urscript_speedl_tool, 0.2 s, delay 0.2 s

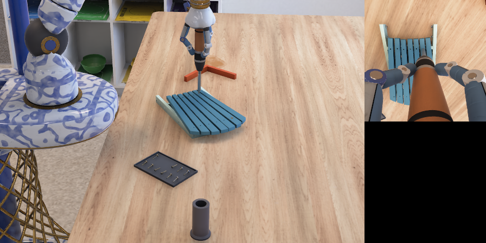R 56 719 1763, 2 100 6, 100 -2 -7, 29, tips 0 -23 146, 20 12 146, -17 11 145. Base. Camera 903, 0 48 88, 100 0 0

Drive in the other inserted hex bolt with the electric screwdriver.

speedl(in_tool([-0.004, -0.001, 0.004, 0.00, 0.00, 0.00]), a=5)
rq_move(230)
set_thumb([0.000, 0.000, 0.000])
set_index([0.000, 0.000, 0.000])
set_middle([0.000, 0.000, 0.000])
set_base([0.000, 0.000, 0.00])
